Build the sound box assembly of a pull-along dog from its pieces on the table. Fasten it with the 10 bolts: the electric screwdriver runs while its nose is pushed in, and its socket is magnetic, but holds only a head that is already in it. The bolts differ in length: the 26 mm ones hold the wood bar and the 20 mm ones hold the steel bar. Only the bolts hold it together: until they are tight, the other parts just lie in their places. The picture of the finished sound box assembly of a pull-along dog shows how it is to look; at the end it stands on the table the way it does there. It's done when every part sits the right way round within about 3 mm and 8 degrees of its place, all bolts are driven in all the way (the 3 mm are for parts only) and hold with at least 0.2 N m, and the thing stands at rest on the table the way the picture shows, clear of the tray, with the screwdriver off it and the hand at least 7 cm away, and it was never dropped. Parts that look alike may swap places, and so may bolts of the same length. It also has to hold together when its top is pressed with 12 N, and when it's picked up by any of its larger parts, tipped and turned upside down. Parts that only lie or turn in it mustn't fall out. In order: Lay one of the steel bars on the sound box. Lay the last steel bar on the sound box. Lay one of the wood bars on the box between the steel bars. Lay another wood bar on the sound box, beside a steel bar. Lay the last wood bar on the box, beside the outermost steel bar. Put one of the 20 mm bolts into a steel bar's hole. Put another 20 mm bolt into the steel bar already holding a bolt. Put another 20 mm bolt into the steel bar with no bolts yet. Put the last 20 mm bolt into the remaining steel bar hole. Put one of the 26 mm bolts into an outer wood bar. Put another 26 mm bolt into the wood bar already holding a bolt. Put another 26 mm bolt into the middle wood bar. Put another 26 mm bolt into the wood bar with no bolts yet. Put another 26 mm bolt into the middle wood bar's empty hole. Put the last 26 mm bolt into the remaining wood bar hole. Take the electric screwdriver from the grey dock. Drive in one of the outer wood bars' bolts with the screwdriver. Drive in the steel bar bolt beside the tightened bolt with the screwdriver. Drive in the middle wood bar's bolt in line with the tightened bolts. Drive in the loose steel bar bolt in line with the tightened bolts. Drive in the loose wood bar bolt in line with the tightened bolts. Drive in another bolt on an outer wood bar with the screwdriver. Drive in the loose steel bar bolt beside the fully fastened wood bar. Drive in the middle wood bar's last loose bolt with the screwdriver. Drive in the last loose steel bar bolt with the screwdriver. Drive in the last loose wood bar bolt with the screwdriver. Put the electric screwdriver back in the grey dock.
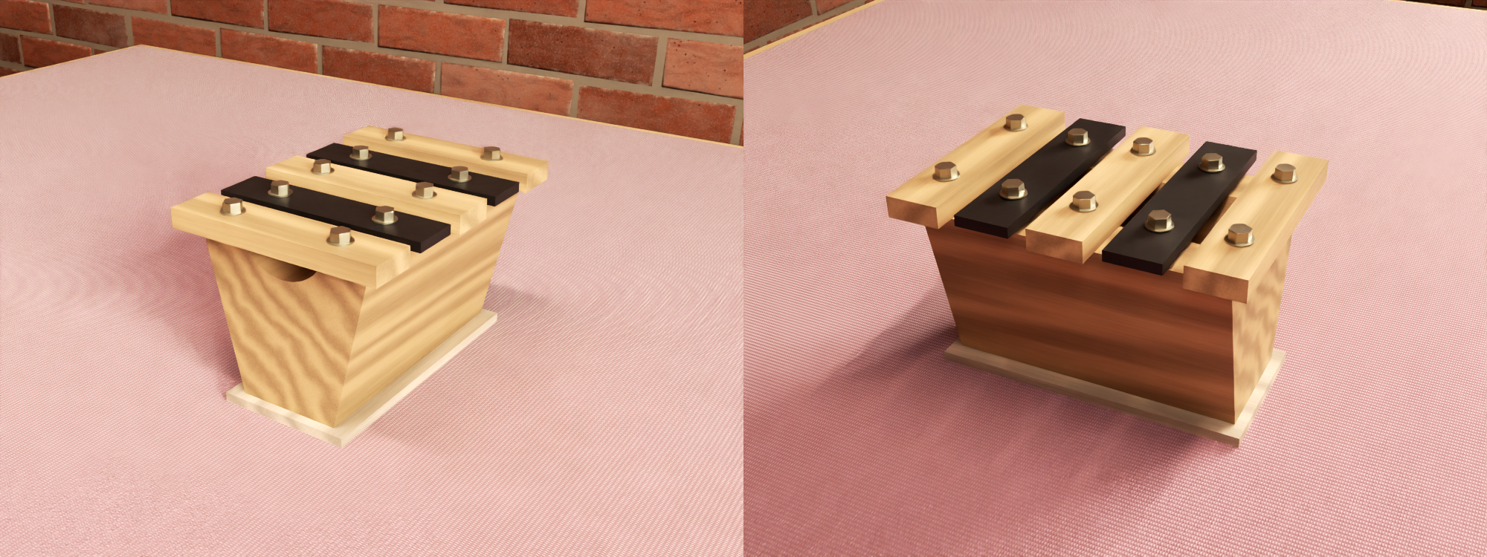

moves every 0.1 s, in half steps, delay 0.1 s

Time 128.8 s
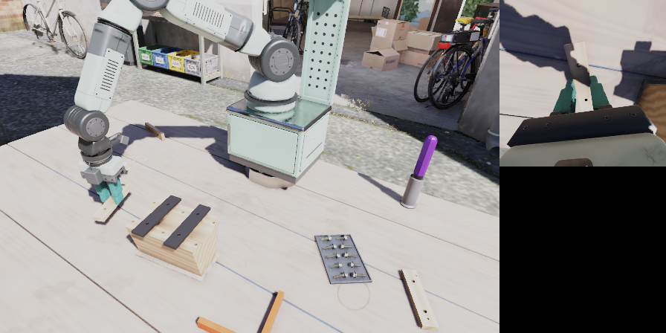C532 R415635423504600507598498482030e447512456

R533406473532450489500
R533406477534448491500
R533408477534446495500
R533410477534444497500
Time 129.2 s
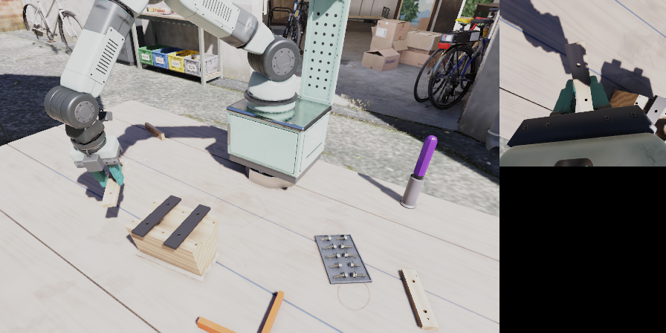C532 R421616418505595530598490515030e455505449

R535410477536444501500
R537410477536442505500e557466468
R537410475534442509500
R535408473534440511500
